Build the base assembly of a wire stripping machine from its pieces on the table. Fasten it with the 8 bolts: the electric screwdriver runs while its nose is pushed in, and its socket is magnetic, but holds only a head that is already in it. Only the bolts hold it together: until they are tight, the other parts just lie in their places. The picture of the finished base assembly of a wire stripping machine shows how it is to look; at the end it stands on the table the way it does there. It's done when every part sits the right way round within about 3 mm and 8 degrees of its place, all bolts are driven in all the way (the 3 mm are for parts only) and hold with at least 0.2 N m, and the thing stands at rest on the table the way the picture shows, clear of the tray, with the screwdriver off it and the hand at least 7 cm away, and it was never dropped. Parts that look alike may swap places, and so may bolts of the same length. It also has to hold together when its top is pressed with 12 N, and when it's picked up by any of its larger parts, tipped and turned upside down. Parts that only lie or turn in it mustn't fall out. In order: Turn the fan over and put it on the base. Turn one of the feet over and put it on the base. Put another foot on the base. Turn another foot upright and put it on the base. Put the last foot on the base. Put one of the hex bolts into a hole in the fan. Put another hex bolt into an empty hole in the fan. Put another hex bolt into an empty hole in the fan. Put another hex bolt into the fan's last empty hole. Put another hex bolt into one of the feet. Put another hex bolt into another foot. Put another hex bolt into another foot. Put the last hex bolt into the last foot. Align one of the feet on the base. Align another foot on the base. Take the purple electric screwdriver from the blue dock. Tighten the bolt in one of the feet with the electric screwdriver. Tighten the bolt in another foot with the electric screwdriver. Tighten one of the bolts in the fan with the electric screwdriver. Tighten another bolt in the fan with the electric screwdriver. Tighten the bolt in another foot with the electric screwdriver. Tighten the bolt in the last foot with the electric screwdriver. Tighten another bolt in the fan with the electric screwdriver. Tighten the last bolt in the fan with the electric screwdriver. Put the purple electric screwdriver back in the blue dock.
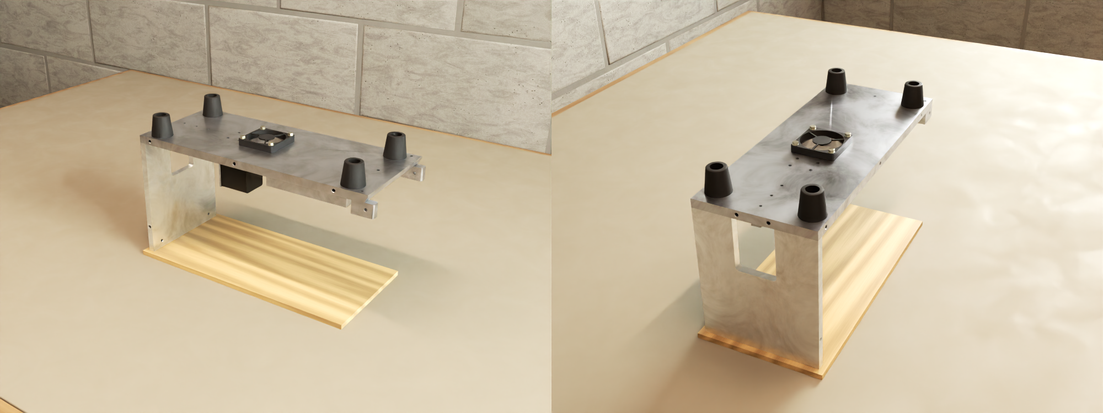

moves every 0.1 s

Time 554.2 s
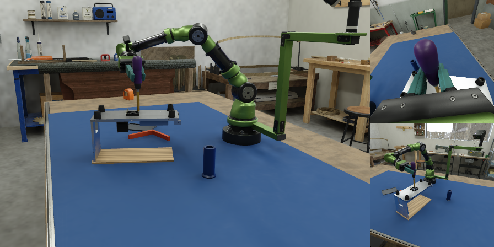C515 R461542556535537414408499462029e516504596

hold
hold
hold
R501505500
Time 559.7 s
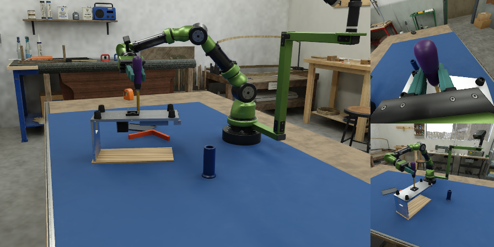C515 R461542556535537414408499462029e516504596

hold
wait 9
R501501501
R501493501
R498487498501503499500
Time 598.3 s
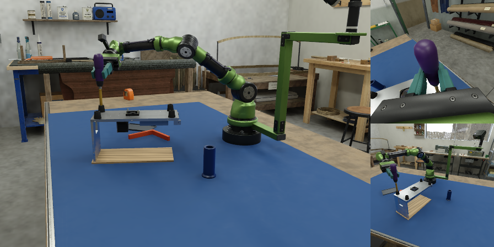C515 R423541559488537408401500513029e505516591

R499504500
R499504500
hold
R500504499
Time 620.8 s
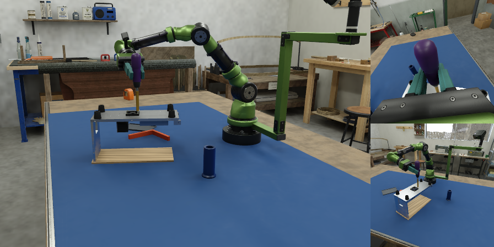C515 R461539546536537414408500462029e517504591

R500503500
R500503500
R500504500
R500505500
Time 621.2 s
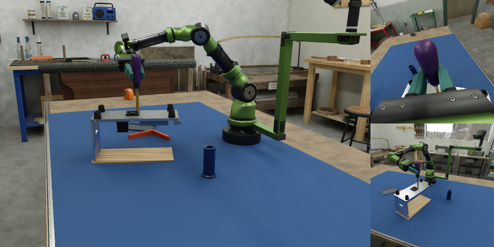C515 R461540546536537414408500462029e517504590

hold
R499504500
R499505500
R500505501
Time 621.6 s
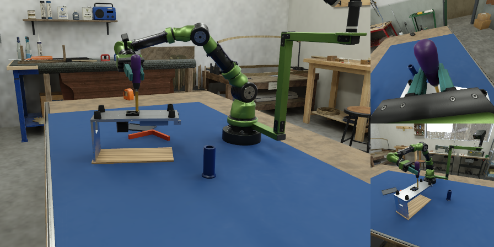C515 R461540546535537414408499462029e517504590

hold
R501504499
hold
R500505500
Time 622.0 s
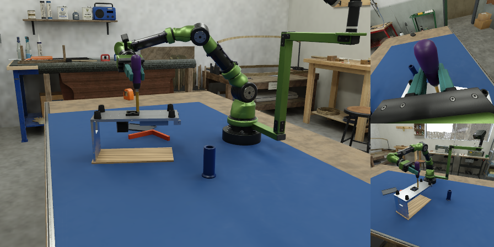C515 R461540546536537414408500462029e517504591

R500505500
hold
R500504499
hold
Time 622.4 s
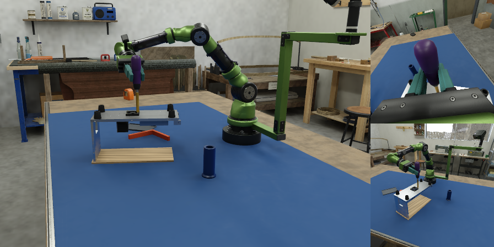C515 R461541546536537414408500462029e517504590

R501504500
hold
hold
R500504499
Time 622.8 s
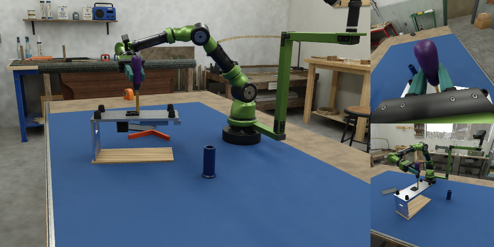C515 R461541546536537414408500462029e517504590

R500505499
hold
hold
hold
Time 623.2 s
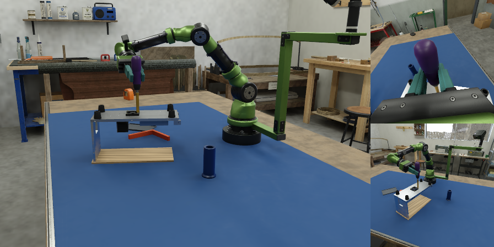C515 R461541546536537414408500462029e517504590

hold
R500504500
hold
R500505500
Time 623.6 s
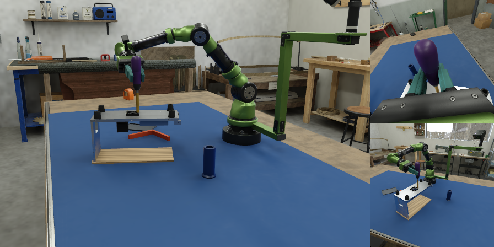C515 R461541546536537414408500462029e517504590

hold
hold
R501505500
hold
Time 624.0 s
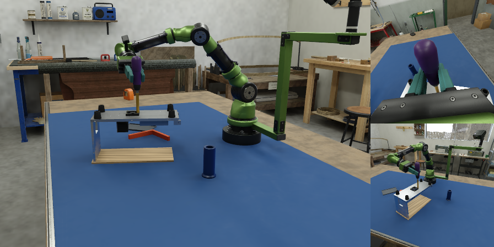C515 R462542546535537414408500462029e517504590

hold
hold
hold
hold
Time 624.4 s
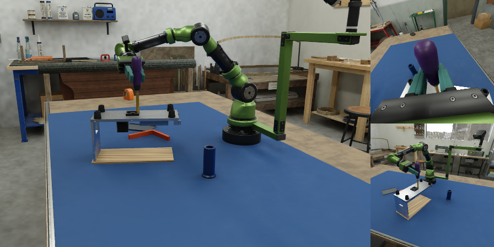C515 R462542546535537414408500462029e517504590

hold
hold
hold
R500505500
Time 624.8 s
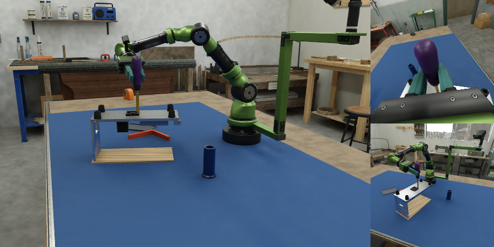C515 R462542546535537414408500462029e517504590

R501505500
hold
R500504500
hold
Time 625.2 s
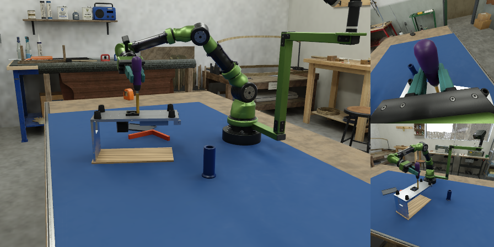C515 R462542546535537414408500462029e517504590

hold
R499505500
hold
hold
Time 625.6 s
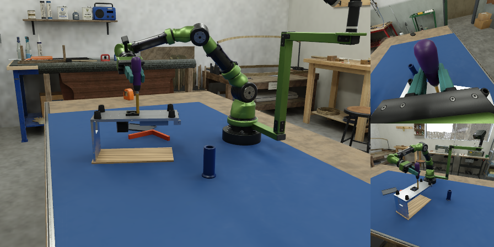C515 R461542546536537414408500462029e517504590

hold
hold
R500505501
hold
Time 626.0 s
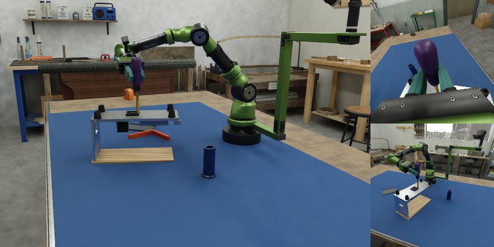C515 R461542546536536414408500462029e517504590

R500505500
hold
R500505500
hold
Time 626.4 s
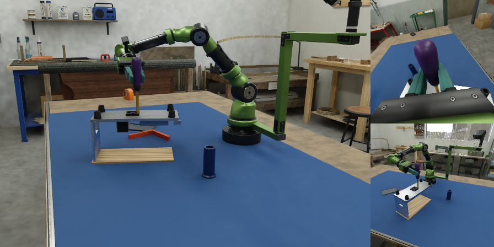C515 R461542546536537414408500462029e517504590

hold
hold
hold
hold
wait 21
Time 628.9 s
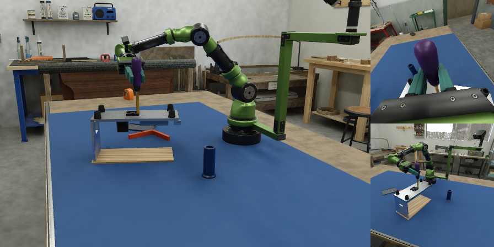C515 R461542546536537414408500462029e517504590

hold
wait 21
R500504500
R500499500
R501491500
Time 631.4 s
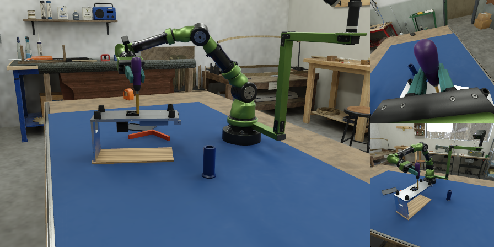C515 R461542546536537414408500462029e517504590

R510489493501496500500
R524488484500491500500
R535493478500487500500
R540497477500485499500
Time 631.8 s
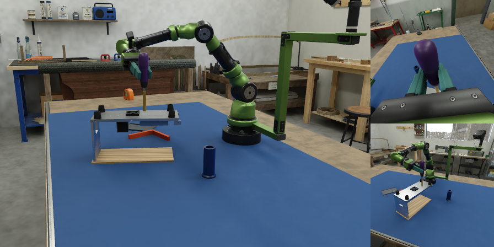C515 R469538542543537418411500454029e521501590

R542501475500484499500
R542505474500484500500
R542508474500484500500
R541509475499483500500e509499486
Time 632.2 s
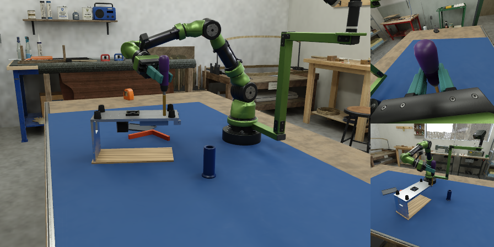C515 R490540529564538433427500431029e526499586

R540512477499483500500
R539514479500484500500
R539513478500484500500
R538512476500484500500
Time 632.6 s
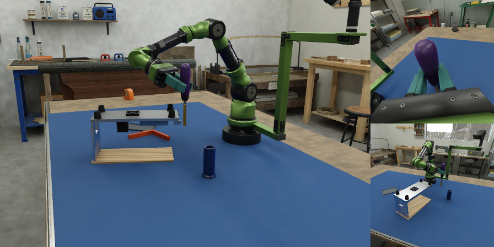C515 R508546520579537451447500415029e529499580

R536511477500485500500
R534511479500486500500
R528514484500489499500
R521516489500492499500
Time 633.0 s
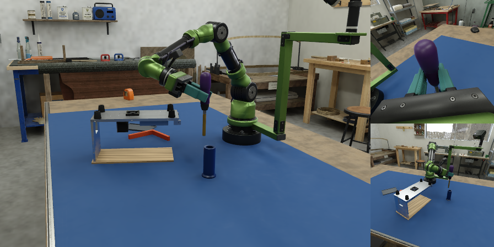C515 R522551511587537467465500406029e530502573

R511515493500496500500
R504512497
R500508500500500500500
hold
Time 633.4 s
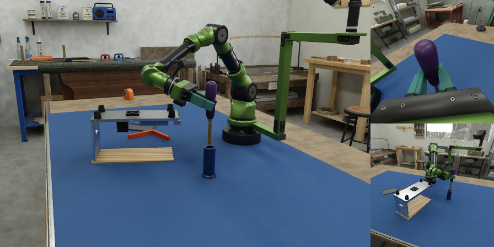C515 R526557509588537472470500405029e530504570

hold
hold
hold
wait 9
R500501500
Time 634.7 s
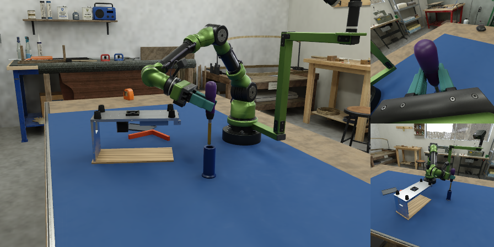C515 R526557509588537472470500405029e530504570

R500509501
R500517501
R500525500
R500530499
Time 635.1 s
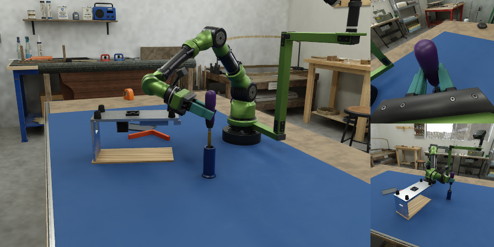C515 R526564509588537472470500405029e529506568

R500532499
R501531500
R501527501
R501523501e498510491
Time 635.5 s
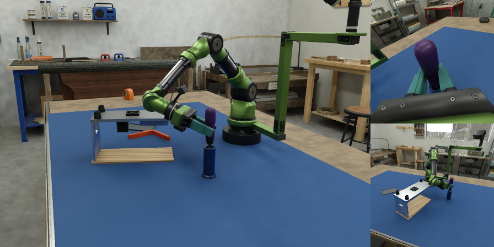C515 R527579509589537472470500405029e525511564

R500516501
R500511501
R499505500
hold
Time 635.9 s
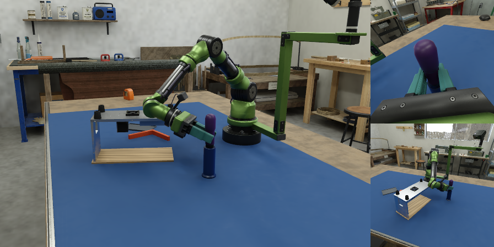C515 R527583509588537472470500405029e525514562

hold
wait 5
R500500500500500500531
hold
hold
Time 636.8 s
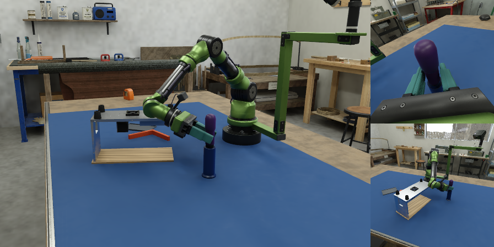C515 R527583509588537472470500405043e525514562

hold
hold
hold
R499497500
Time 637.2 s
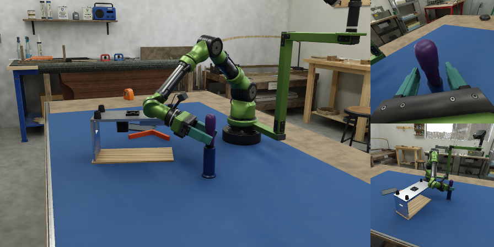C515 R527583509588537472470500405060e525514562

R498488501
R496477501
R494470500
R494465500
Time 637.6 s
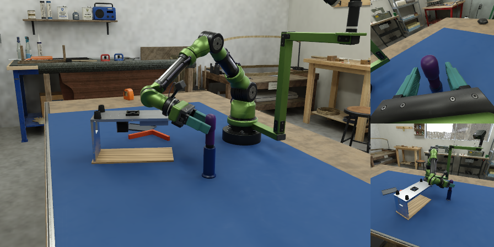C515 R524572509588537472470500405060e526510565

R493462502
R492461503
R494462504
R496464503
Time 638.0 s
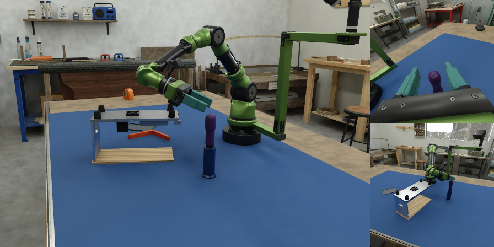C515 R522555511588537472470500405060e527505571

R495467502
R494471501
R495478501
R498487501
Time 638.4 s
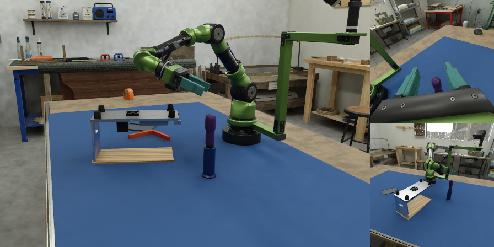C515 R520545511588537472470500405060e527503574

R499494501
hold
hold
hold
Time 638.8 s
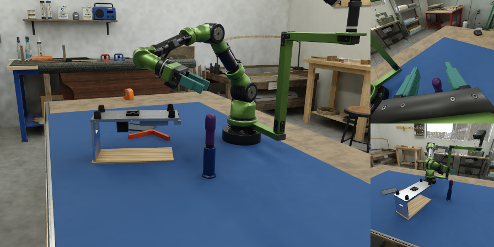C515 R519543511588537472470500405060e527503575

hold
hold
hold
hold
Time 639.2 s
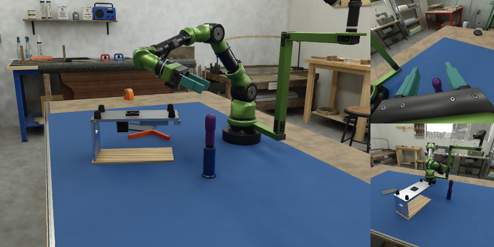C515 R519543511588537472470500405060e527503575

hold
hold
hold
hold
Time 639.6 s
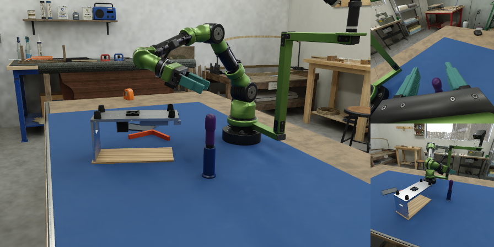C515 R519543511588537472470500405060e527503575

done
